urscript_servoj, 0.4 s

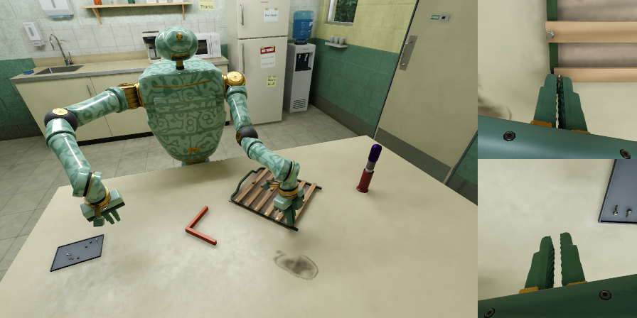R joints 106 40 -117 73 -102 98 -23, 542 -314 86, -26 -1 -97, 35 -93 -8, 9. L joints 69 -5 24 44 8 -106 48, 686 296 40, 16 10 -98, -46 89 1, 5. Torso joints 258. Base. Camera 1193 -9 692, -81 19 -55, 25 97 -3
servoj([1.8579, 0.6933, -2.0451, 1.2675, -1.7732, 1.7183, -0.4076]) # right
rq_move(234) # right
servoj([1.2005, -0.0901, 0.4164, 0.7705, 0.1327, -1.8524, 0.8453]) # left
rq_move(244) # left
set_torso([0.258])
set_base([0.000, 0.000, 0.0000])

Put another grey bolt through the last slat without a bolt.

rq_move(233) # right
servoj([1.2020, -0.0898, 0.4183, 0.7722, 0.1349, -1.8530, 0.8444]) # left
rq_move(243) # left
set_base([0.000, 0.000, -0.0001])
